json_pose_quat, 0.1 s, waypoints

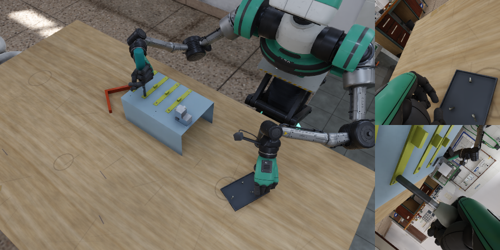R 635 -371 242, 98 16 -12, -18 97 -14, 0, tips 15 52 119, 23 44 123, 5 36 118, -10 39 72, -22 37 69. L 613 154 45, 0 0 -100, -87 -49 0, 2, tips 17 -34 106, 18 -60 108, 6 -43 74, -10 -40 66, -21 -39 59. Base. Camera 1146 260 1013, -50 -38 -78, -60 80 -1
{"right": {"position": [0.635, -0.371, 0.242], "rotation": [0.662, -0.113, 0.741, 0.007], "gripper": 0.000, "thumb": [0.015, 0.052, 0.119], "index": [0.023, 0.044, 0.123], "middle": [0.005, 0.036, 0.118], "ring": [-0.010, 0.039, 0.072], "little": [-0.022, 0.037, 0.069]}, "left": {"position": [0.613, 0.154, 0.045], "rotation": [0.002, 0.863, -0.505, 0.000], "gripper": 0.002, "thumb": [0.017, -0.034, 0.106], "index": [0.018, -0.060, 0.108], "middle": [0.006, -0.043, 0.074], "ring": [-0.010, -0.040, 0.066], "little": [-0.021, -0.039, 0.059]}, "base": [0.000, 0.000, 0.000]}

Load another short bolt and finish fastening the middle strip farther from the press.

{"right": {"position": [0.635, -0.371, 0.252], "rotation": [0.663, -0.112, 0.740, 0.007], "thumb": [0.030, 0.075, 0.105], "index": [0.013, 0.020, 0.108], "middle": [0.004, 0.032, 0.114], "ring": [-0.010, 0.040, 0.066], "little": [-0.021, 0.039, 0.059]}, "left": {"rotation": [0.004, 0.862, -0.506, 0.000], "thumb": [0.017, -0.035, 0.107], "index": [0.018, -0.059, 0.108], "ring": [-0.010, -0.040, 0.065]}}
